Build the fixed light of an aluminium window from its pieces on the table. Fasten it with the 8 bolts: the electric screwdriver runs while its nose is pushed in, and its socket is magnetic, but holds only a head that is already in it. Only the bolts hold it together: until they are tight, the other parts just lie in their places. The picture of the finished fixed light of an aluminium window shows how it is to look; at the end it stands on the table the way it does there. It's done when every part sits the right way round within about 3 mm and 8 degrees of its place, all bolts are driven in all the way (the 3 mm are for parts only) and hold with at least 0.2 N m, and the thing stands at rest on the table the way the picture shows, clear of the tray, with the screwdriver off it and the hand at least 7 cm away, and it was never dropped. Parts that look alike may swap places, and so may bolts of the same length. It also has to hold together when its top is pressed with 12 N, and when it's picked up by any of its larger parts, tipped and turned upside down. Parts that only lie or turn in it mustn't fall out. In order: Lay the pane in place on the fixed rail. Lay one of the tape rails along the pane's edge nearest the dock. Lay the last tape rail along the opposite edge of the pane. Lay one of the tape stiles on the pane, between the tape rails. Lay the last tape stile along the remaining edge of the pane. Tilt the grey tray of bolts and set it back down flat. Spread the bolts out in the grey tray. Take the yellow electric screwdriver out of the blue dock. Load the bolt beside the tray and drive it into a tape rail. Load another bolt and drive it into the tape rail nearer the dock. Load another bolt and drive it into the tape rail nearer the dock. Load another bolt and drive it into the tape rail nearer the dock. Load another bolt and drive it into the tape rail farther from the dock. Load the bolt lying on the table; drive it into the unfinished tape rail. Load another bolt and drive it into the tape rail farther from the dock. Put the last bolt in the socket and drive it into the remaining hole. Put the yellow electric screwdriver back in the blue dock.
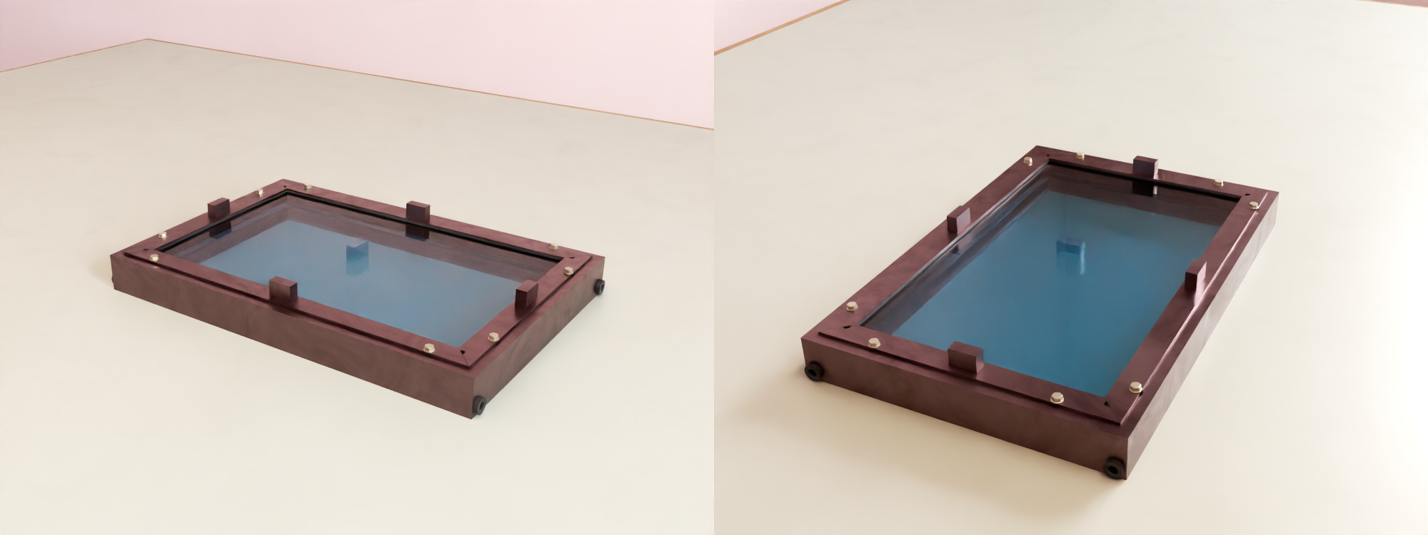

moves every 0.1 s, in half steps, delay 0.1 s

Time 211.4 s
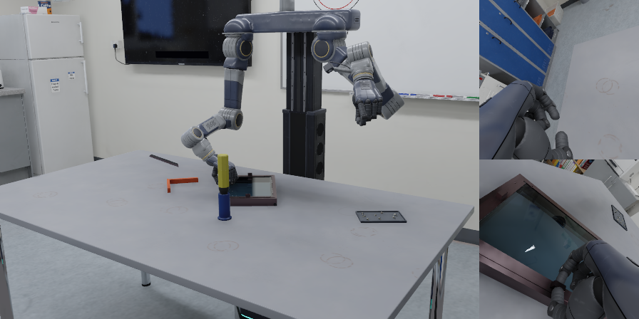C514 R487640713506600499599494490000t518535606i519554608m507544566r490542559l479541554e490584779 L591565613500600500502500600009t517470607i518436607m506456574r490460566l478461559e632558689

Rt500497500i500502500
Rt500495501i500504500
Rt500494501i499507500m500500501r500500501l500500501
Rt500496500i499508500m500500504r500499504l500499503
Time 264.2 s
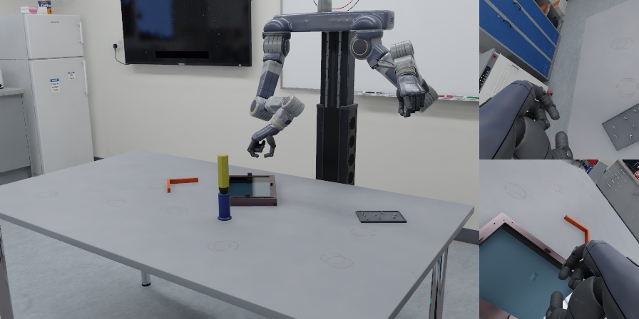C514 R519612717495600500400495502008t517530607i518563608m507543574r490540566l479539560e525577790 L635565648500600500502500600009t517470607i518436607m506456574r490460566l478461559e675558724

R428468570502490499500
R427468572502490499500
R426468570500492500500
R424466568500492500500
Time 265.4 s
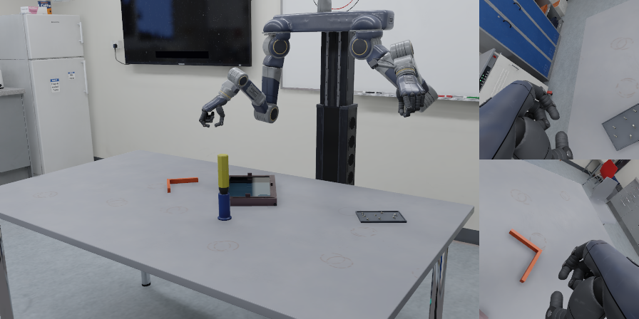C514 R470589761498600500402498481008t517530607i518563608m507543574r490540566l479539560e531584820 L635565648500600500502500600009t517470607i518436607m506456574r490460566l478461559e675558724

R430466569500492500500
R430468569499490498500
R430468569499490498500e449484514
R431468568500492500500
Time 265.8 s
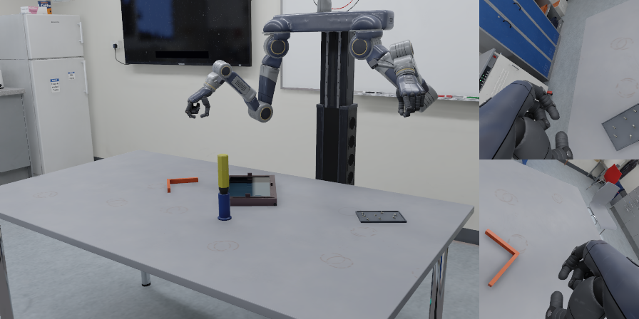C514 R452581778500600500404500474008t517530607i518563608m507543574r490540566l479539560e521582822 L635565648500600500502500600009t517470607i518436607m506456574r490460566l478461559e675558724

R433470564502494499500
R444474552500494500500
R461480538500494500500
R478488524
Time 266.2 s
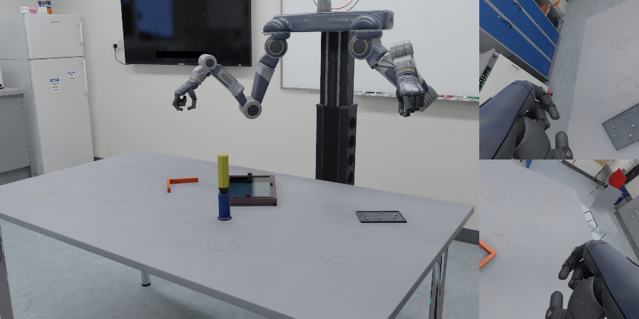C514 R440576789501600500405500469008t517530607i518563608m507543574r490540566l479539560e513578824 L634565648500600500502500600009t517470607i518436607m506456574r490460566l478461559e675558724

R492494512
R498498504
hold
hold
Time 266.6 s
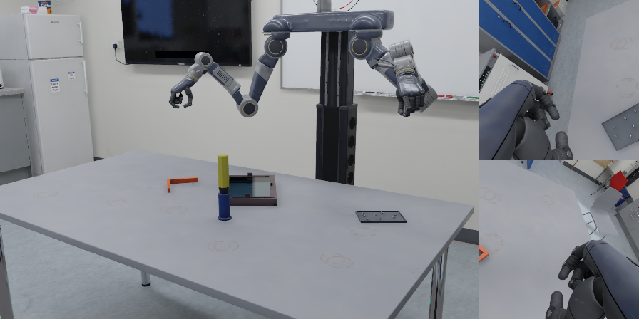C514 R437574792501600500405501468008t517530607i518563608m507543574r490540566l479539560e510577825 L635565648500600500502500600009t517470607i518436607m506456574r490460566l478461559e675558724

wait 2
B503499500
B511497500
B522495500
B533493500
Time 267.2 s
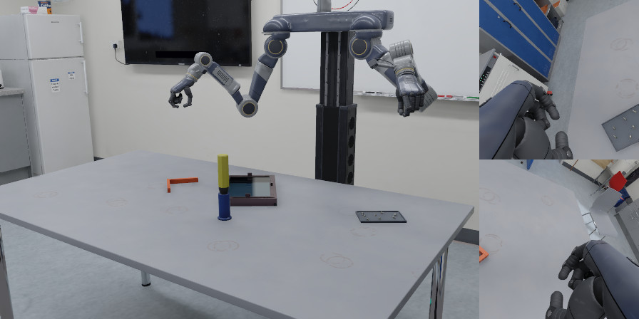C514 R435574791500600500405500468008t517530607i518563608m507543574r490540566l479539560e506577822 L633564647500600500502500600009t517470607i518436607m506456574r490460566l478461559e672558721

B542490500
B549488500
B553488500
B554488500
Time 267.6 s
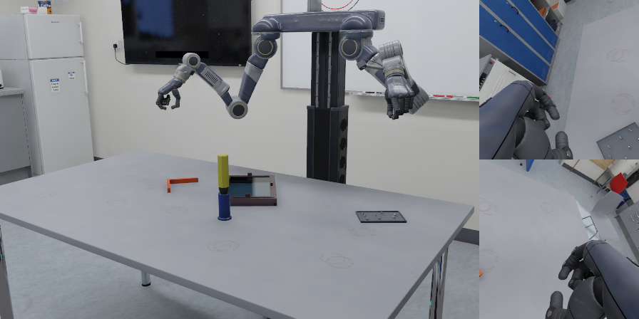C514 R419574777501600500405501468008t517530607i518563608m507543574r490540566l479539560e490577808 L617565633500600500502500600009t517470607i518436607m506456574r490460566l478461559e656558707

B552488500
B549488500
B543489500
B535491500
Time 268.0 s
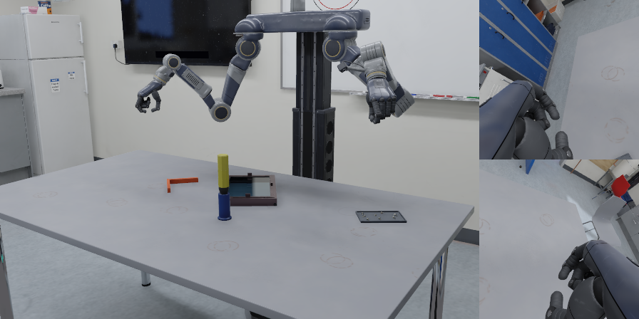C514 R402574762501600500405501468008t517530607i518563608m507543574r490540566l479539560e473577794 L600565618501600500502500600009t517470607i518436607m506456574r490460566l478461559e639558693

B526494499
B515497499
hold
hold
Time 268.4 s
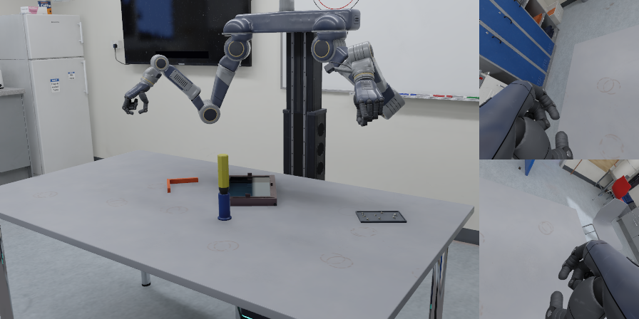C514 R393575756501600500405501468008t517530607i518563608m507543574r490540566l479539560e468577789 L591565611501600500502500600009t517470607i518436607m506456574r490460566l478461559e633558688

hold
R500500500
hold
hold
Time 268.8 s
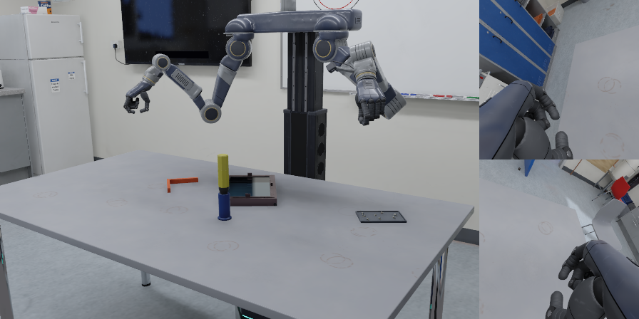C514 R395574757500600500405500468008t517530607i518563608m507543574r490540566l479539560e468577789 L593564613500600500502500600009t517470607i518436607m506456574r490460566l478461559e633558688

hold
hold
hold
hold
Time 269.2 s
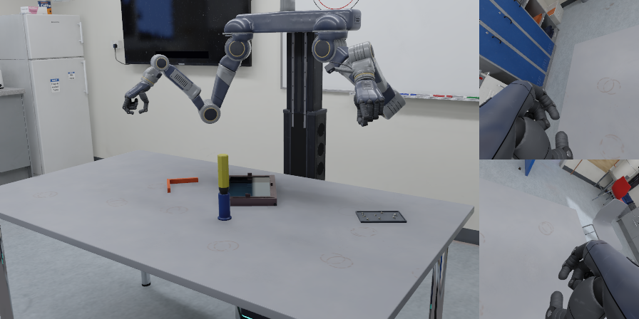C514 R394574756501600500405501468008t517530607i518563608m507543574r490540566l479539560e468577789 L592565612501600500502500600009t517470607i518436607m506456574r490460566l478461559e633558688

hold
hold
L500506503500496500500t500506501i499495500
L504522507500490500500
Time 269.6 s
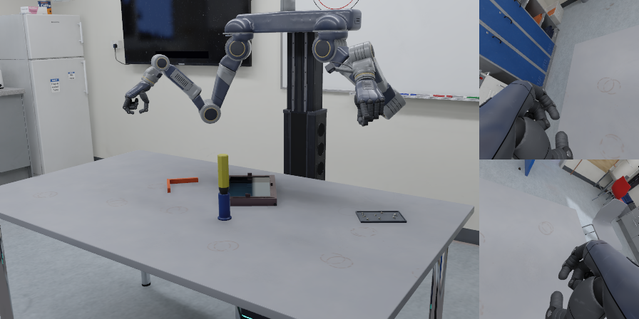C514 R394574756501600500405501468008t517530607i518563608m507543574r490540566l479539560e468577789 L592565612500600500502500600009t517470607i518436607m506456574r490460566l478461559e633558688

L506542513500482500500t499505500
L505562519500472500500t500501499
L505576522500464500500
L504586520500460500500
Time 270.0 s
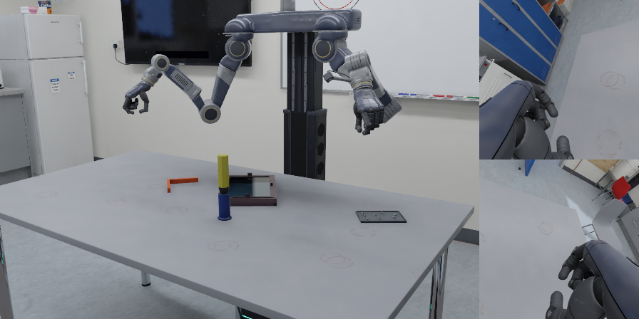C514 R395574756501600500405501468008t517530607i518563608m507543574r490540566l479539560e468577789 L593574614500600500488500599017t517475607i517431607m506456574r490460566l478461559e630563693

L504592520499458498500e452552548
L507596520499458498500
L508596522500458500500
L512596524500456500500
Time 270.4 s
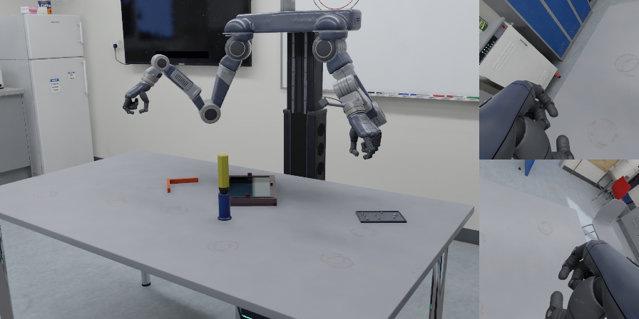C514 R394574756501600500405501468008t517530607i518563608m507543574r490540566l479539560e468577789 L594594618500600500458500591016t517475606i517431607m506456574r490460566l478461559e621574704

L513596525500456500500
L513594525500458500500
L512590524500460500500
L510582521499464498500
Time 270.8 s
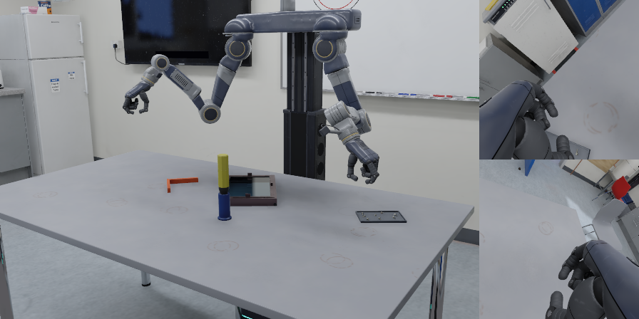C514 R394574756501600500405501468008t517530607i518563608m507543574r490540566l479539560e468577789 L596617624500600500428500570016t517475606i517431607m506456574r490460566l478461559e608581714

L507568518499470498500
L506550513500478500500
L505530506500486500500
hold
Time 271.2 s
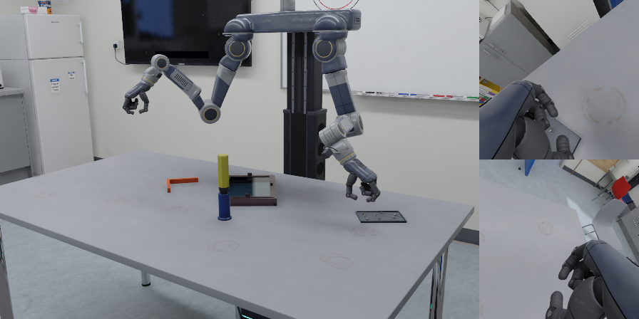C514 R394574756501600500405501468008t517530607i518563608m507543574r490540566l479539560e468577789 L597630627500600500416500555016t517475606i517431607m506456574r490460566l478461559e605582715

L501500502500498500500
hold
hold
hold
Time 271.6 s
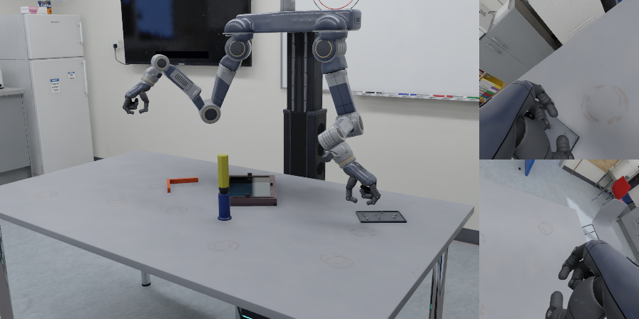C514 R394574756501600500405501468008t517530607i518563608m507543574r490540566l479539560e468577789 L598631627500600500415500552016t517475606i517431607m506456574r490460566l478461559e605582714

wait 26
L501502502
L502516499e494502500
L503536497
L502556499
L500566497
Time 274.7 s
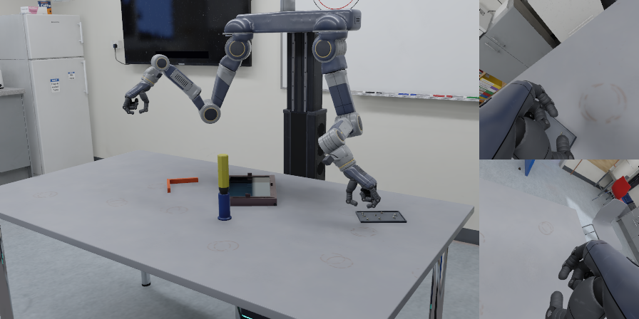C514 R394574756501600500405501468008t517530607i518563608m507543574r490540566l479539560e468577789 L598635626500600500415500552016t517475606i517431607m506456574r490460566l478461559e605583714

L503558497
L506540500
L511522507
L516508513
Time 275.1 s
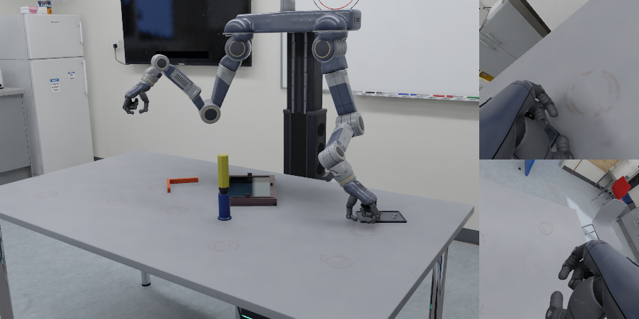C514 R394574756501600500405501468008t517530607i518563608m507543574r490540566l479539560e468577789 L598648626500600500415500552016t517475606i517431607m506456574r490460566l478461559e605582712

L526500522
L538500533e460512555
L549502540e409516569
L561502545502500499500t496499499
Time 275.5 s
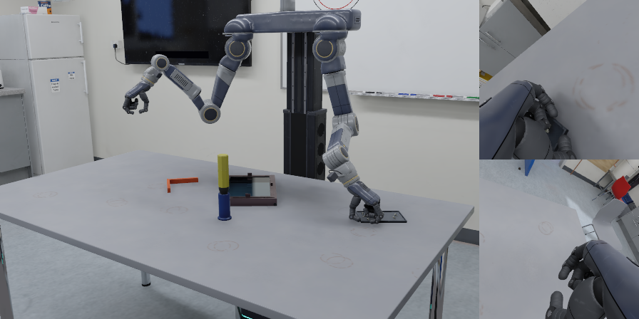C514 R394574756501600500405501468008t517530607i518563608m507543574r490540566l479539560e468577789 L602648630499600499415500553018t520476607i517430607m506456574r490460566l478461559e601584720

L563500547
L553500539t495498499
L539498528i500501501
L523492515t496498499
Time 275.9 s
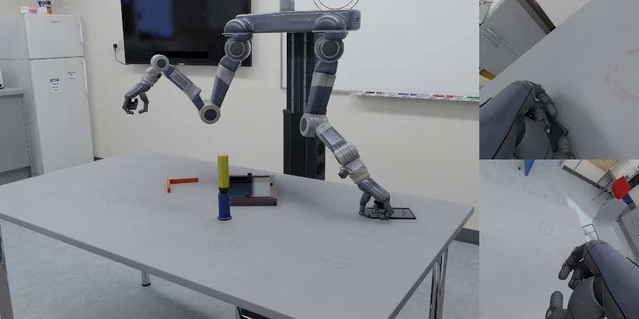C514 R394575756501600500405501468008t517530607i518563608m507543574r490540566l479539560e468577789 L613648638499600500415500553019t518477607i517430607m506456574r490460566l478461559e572584728

L512484505t499499499i501508500
L506472500t500495498i500504498
L516458510t502486494i502511494m500500497r500499498l501500498
L540442532t503477490i503516490r500500497
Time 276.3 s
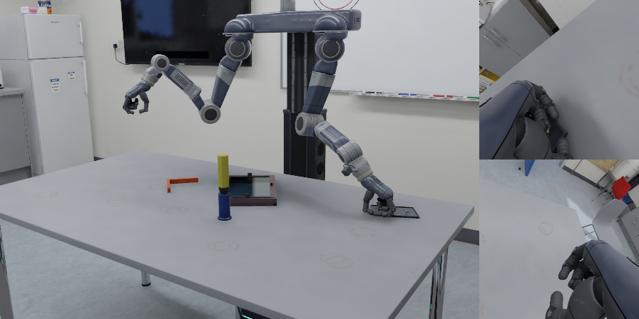C514 R394574756501600500405501468008t517530607i518563608m507543574r490540566l479539560e468577789 L615645639500600500415500553017t516477607i518435608m506456574r490460566l478461559e568583728

L564436551t503476489i504517490m500500497l501499497
L573434559t502480490i502513494m500500497r500500497
L571436560t500484492i500506502m500500497r500500497l500500498e466488484
L568440556t499487492i498501505m500500497r500500497l500500498e464488470
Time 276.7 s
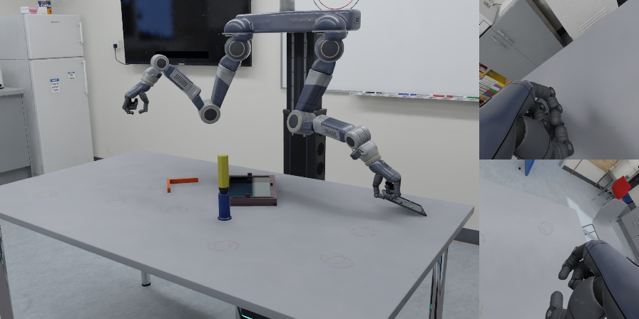C514 R394574756501600500405501468008t517530607i518563608m507543574r490540566l479539560e468577789 L627632649500600499415500553000t521462605i522451597m506456570r490460562l479460556e559580727

L557452549t499488492i498501505m500500497r500500497l500500498e475492467
L544468536t499486491i499504502m500500497l500499498e485496473
L529480522t499489493i500504502m500500497r500499497l500499498
Lt499491495i500502503m500500497l500499498
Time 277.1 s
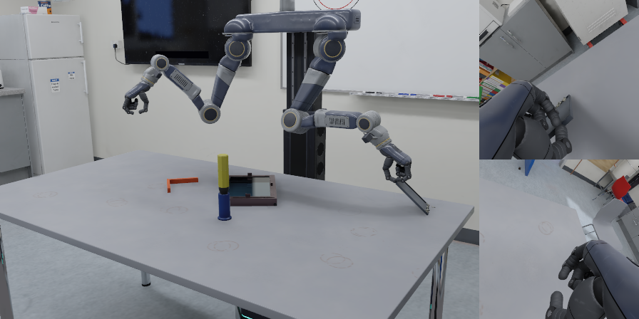C514 R394575756501600500405501468008t517530607i518563608m507543574r490540566l479539560e468577789 L636623657500600499415500553000t520462607i520450601m506456567r490460559l479460554e555579722

L509498505t499492495i500500503l500499498
Lt498494496i499499503m500499498r499499499
Lt498495496i499498503
Lt498496497i499497504m500499501r499499500l500500501
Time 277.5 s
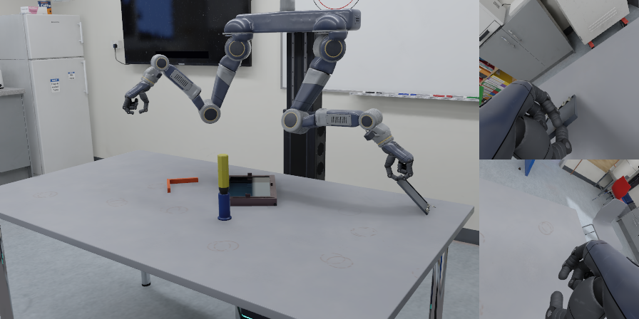C514 R394574756501600500405501468008t517530607i518563608m507543574r490540566l479539560e468577789 L637622659500600500415500553000t520463608i520451603m507456564r490459557l478459551e556579722

Lt498496497i499496503m500500503r500500502l500501502
Lt498496497i499496503m500501504r500500503l501501503
Lt498496497i499496503m500501505r500501504l501501503
Lr500501504l501501503
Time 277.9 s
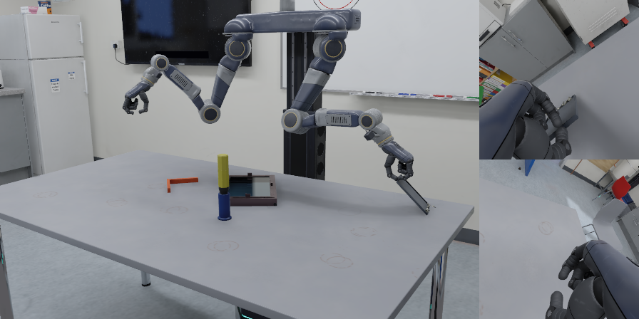C514 R394574756501600500405501468008t517530607i518563608m507543574r490540566l479539560e468577789 L637622659500600500415500553000t519464608i520450604m507456566r490459558l478459553e556579722

Lt499497497m500500504l500501503
Li499497503r500500502
Lm500500502r500500502
Lt499496498m500500502l500500501
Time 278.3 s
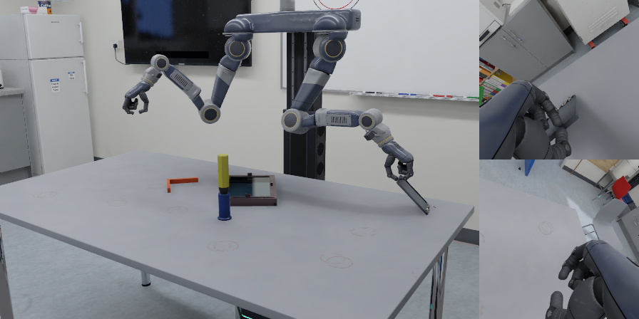C514 R394574756501600500405501468008t517530607i518563608m507543574r490540566l479539560e468577789 L637622659500600500415500553000t519465608i519447607m507457571r490460562l479461557e556579722

L503504500t499501498i499494500m500500502r500500502l500500502
Lm500500502r500500502
Lt499501498m499500502r500500502
Lt499499498
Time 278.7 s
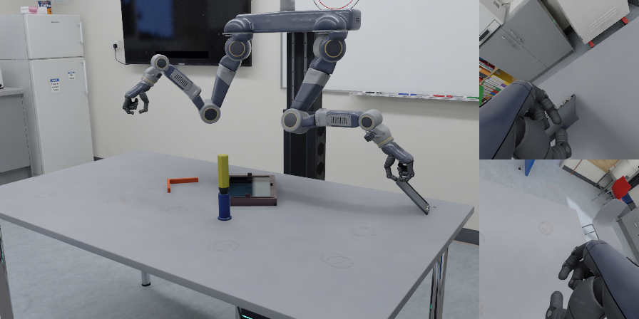C514 R394574756501600500405501468008t517530607i518563608m507543574r490540566l479539560e468577789 L637623659500600500415500553003t518467608i518442607m507457573r490460565l478461559e555579722

hold
Lt499498497
hold
Lt499497497
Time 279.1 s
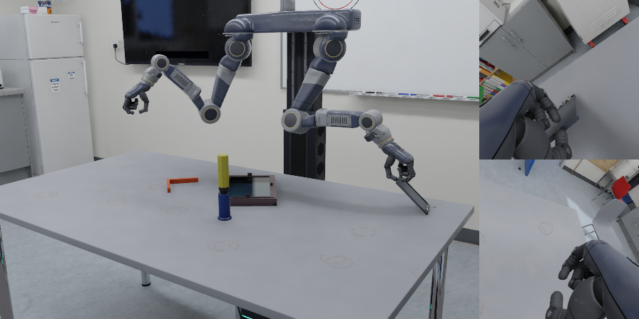C514 R394574756501600500405501468008t517530607i518563608m507543574r490540566l479539560e468577789 L637623659500600500415500553004t518467607i518440607m506457574r490460566l478461559e555579722

Lt499497498
hold
hold
Lt499496498
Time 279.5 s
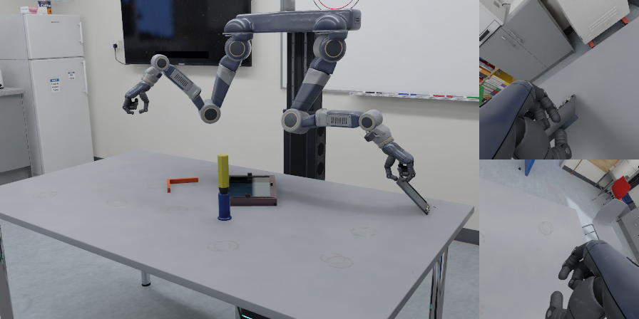C514 R394574756501600500405501468008t517530607i518563608m507543574r490540566l479539560e468577789 L637623659500600500415500553003t517467606i518440607m506457574r490460566l478461559e555579722

hold
hold
hold
Lt499496499
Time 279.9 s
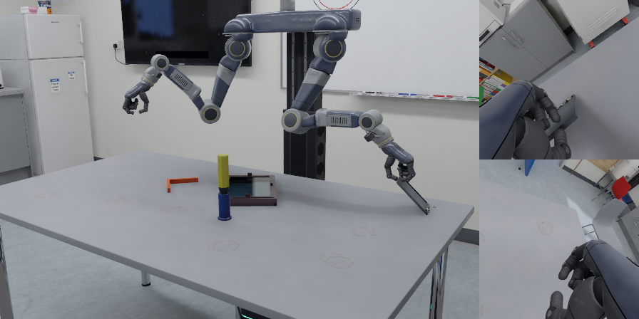C514 R394574756501600500405501468008t517530607i518563608m507543574r490540566l479539560e468577789 L637623659500600500415500553003t517466606i518440607m506457574r490460566l478461559e555579722

hold
hold
Lt500496498
hold
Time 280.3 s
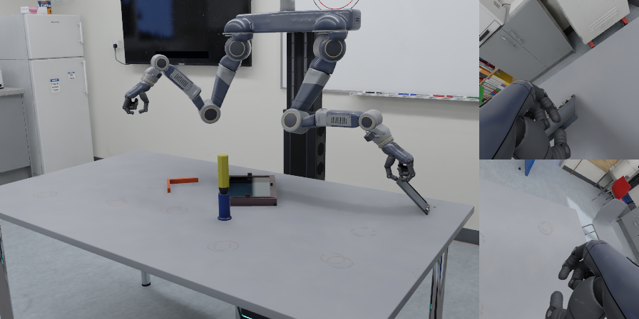C514 R394574756501600500405501468008t517530607i518563608m507543574r490540566l479539560e468577789 L637623659500600500415500553002t517465607i518440607m506457574r490460566l478461559e555579722

hold
hold
hold
hold
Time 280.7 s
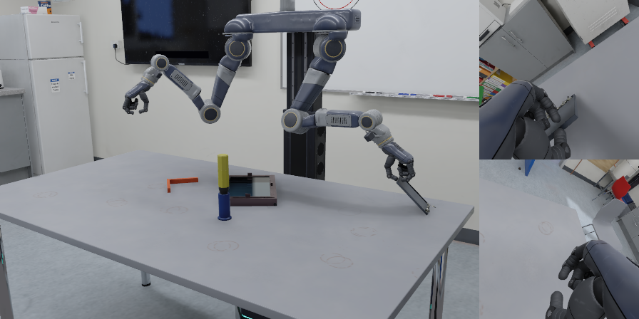C514 R394574756501600500405501468008t517530607i518563608m507543574r490540566l479539560e468577789 L637623659500600500415500553002t517465607i518440607m506457574r490460566l478461559e555579722

hold
Lt501496497
hold
hold
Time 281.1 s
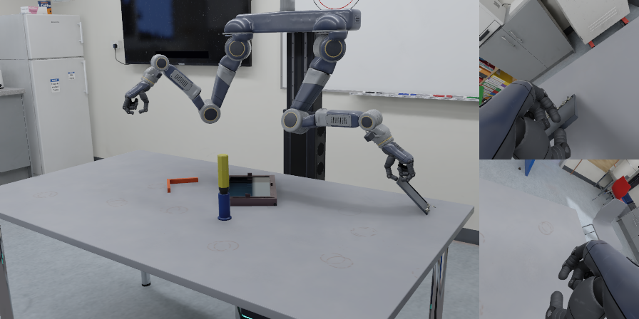C514 R394574756501600500405501468008t517530607i518563608m507543574r490540566l479539560e468577789 L637623659500600500415500553002t517465607i518440607m506457574r490460566l478461559e555579722

hold
Lt500497498
hold
hold
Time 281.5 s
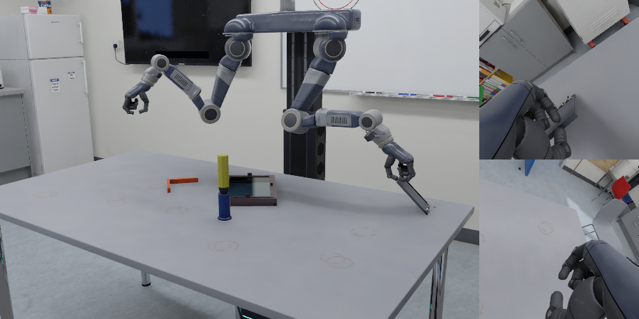C514 R394574756501600500405501468008t517530607i518563608m507543574r490540566l479539560e468577789 L637623659500600500415500553001t518465606i518440607m506457574r490460566l478461559e555579722

hold
hold
hold
Lt500497499
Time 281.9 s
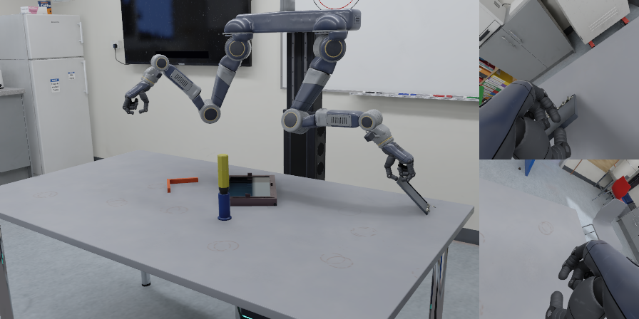C514 R394574756501600500405501468008t517530607i518563608m507543574r490540566l479539560e468577789 L637623659500600500415500553002t518465606i518440607m506457574r490460566l478461559e555579722

hold
hold
Lt500497498
hold
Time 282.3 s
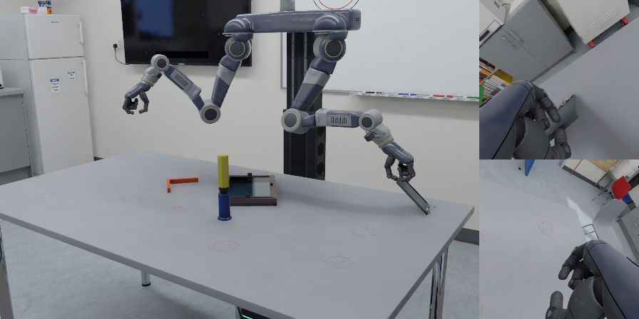C514 R394574756501600500405501468008t517530607i518563608m507543574r490540566l479539560e468577789 L637623659500600500415500553002t518466607i518440607m506457574r490460566l478461559e555579722

hold
hold
hold
hold
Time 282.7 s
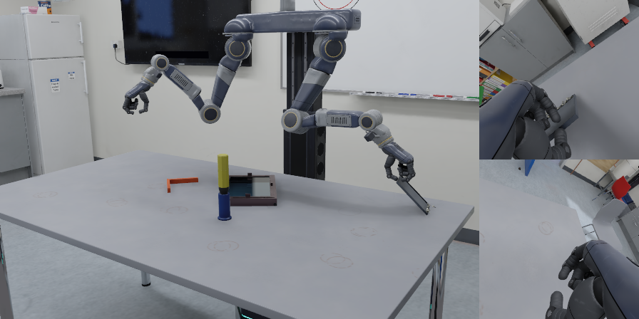C514 R394574756501600500405501468008t517530607i518563608m507543574r490540566l479539560e468577789 L637623659500600500415500553002t518466607i518440607m506457574r490460566l478461559e555579722

hold
hold
hold
hold
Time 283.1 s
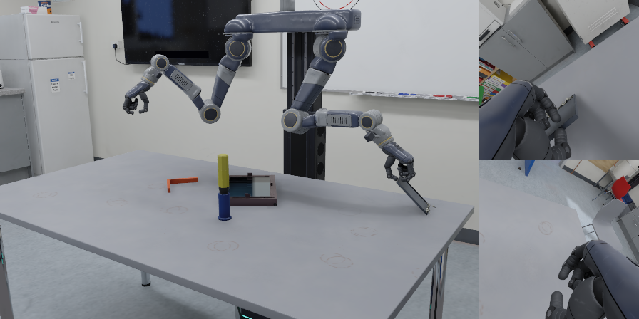C514 R394574756501600500405501468008t517530607i518563608m507543574r490540566l479539560e468577789 L637623659500600500415500553002t518466607i518440607m506457574r490460566l478461559e555579722

hold
hold
hold
hold
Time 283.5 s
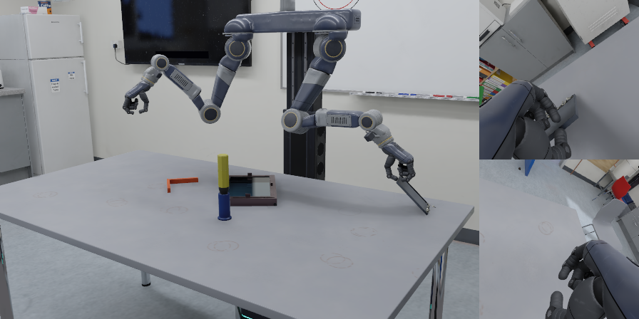C514 R394574756501600500405501468008t517530607i518563608m507543574r490540566l479539560e468577789 L637623659500600500415500553002t518466607i518440607m506457574r490460566l478461559e555579722

hold
hold
hold
hold
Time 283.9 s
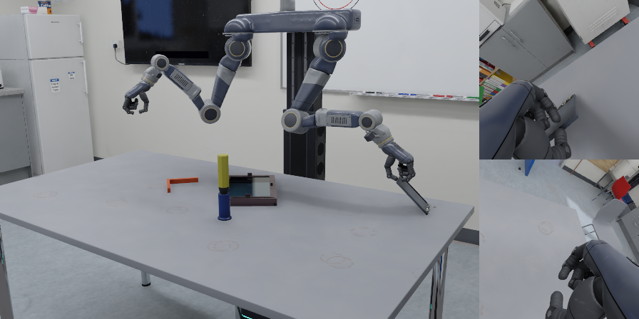C514 R394574756501600500405501468008t517530607i518563608m507543574r490540566l479539560e468577789 L637623659500600500415500553002t518466607i518440607m506457574r490460566l478461559e555579722

hold
Lt500497498
hold
hold
